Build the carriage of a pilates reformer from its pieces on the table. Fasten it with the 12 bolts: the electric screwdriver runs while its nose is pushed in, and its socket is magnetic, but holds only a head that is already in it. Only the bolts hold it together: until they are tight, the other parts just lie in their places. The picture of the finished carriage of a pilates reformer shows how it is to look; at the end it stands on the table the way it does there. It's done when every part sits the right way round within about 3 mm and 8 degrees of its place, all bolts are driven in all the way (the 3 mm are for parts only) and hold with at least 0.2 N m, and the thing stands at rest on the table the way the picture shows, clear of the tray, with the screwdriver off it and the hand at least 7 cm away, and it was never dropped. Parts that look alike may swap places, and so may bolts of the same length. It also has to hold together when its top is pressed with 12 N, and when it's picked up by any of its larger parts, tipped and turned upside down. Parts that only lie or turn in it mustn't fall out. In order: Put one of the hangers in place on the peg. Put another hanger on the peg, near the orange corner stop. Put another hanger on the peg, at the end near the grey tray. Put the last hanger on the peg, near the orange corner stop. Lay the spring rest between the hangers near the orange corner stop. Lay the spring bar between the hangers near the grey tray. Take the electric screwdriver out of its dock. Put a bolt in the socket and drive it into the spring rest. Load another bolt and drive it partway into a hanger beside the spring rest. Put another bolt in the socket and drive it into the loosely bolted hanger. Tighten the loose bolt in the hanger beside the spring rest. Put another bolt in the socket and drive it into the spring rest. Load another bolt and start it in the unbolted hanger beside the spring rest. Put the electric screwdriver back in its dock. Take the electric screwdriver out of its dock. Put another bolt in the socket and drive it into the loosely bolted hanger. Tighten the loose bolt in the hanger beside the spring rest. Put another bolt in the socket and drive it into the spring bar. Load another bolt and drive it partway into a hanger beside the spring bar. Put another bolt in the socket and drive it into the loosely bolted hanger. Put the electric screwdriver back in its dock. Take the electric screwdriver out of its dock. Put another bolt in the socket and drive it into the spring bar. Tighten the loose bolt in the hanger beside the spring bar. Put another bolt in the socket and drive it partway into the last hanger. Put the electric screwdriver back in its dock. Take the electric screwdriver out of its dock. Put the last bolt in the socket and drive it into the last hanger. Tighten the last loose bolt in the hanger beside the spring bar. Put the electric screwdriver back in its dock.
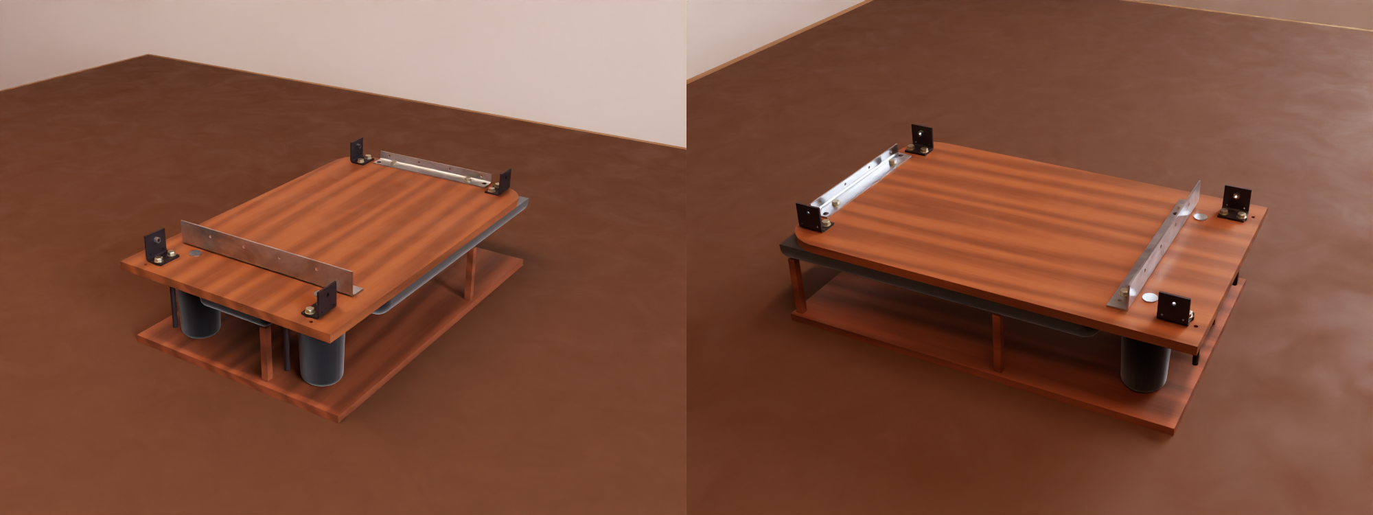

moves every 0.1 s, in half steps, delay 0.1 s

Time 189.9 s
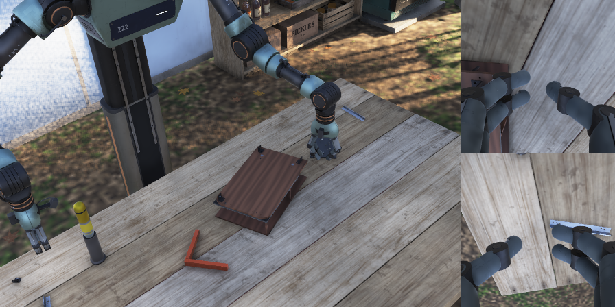C539 R339771495500600501542501409029t500476643i512522644m488522644e303675554 L553786592500600501589500454016t500517645i512484647m488484646e497705644

R400530513500546500500
R401528513500546500500
R404528512500546500500t500499500
R413526512500540500500
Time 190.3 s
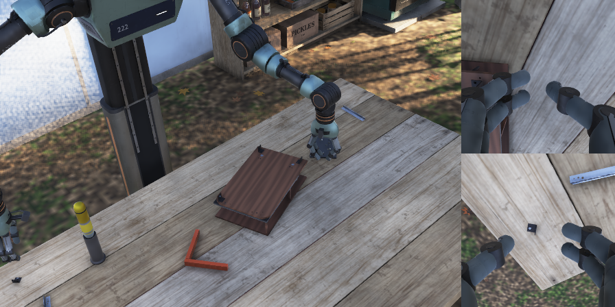C539 R318778497501600501508501400050t500466646i512533647m488533647e300669555 L553786592500600501589500454016t500517645i512484647m488484646e497705644

R435524510500530500500
R462518508499518502500
R484508507499508502500
hold
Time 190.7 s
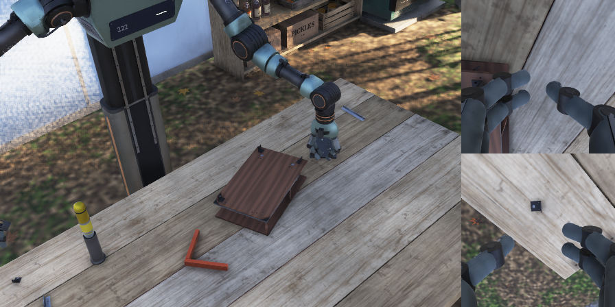C539 R308782498501600501492501400050t500466646i512533647m488533647e300672557 L553786592500600501589500454016t500517645i512484647m488484646e497705644

hold
hold
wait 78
R499498502t500503500i500497500m500497500
R501510507t500511500i500489500m500489500
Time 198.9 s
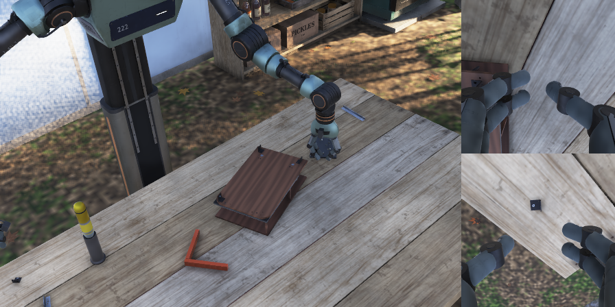C539 R308782498500600501492501400050t500466646i512533647m488533647e300672557 L553786592500600501589500454016t500517645i512484647m488484646e497705644

R505528513t500512500i500488500m500488500
R507540516i500492500m500492500
R508544516t500504499i500497499m500497499
R508544516500498500500t500504499i500497499m500497499
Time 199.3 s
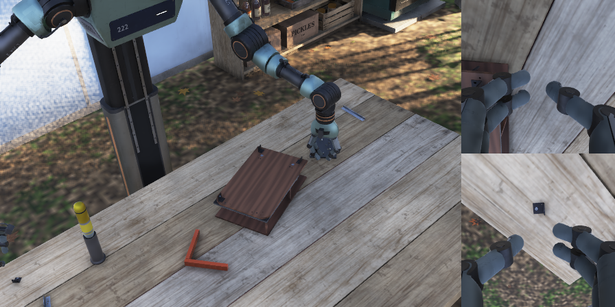C539 R309789500501600501492501400027t500478646i512522647m488522647e303682561 L553786592500600501589500454016t500517645i512484647m488484646e497705644

R508546516i500497499m500497499
R508546516
R508546516
R505540513t500501500i500499500m500499500
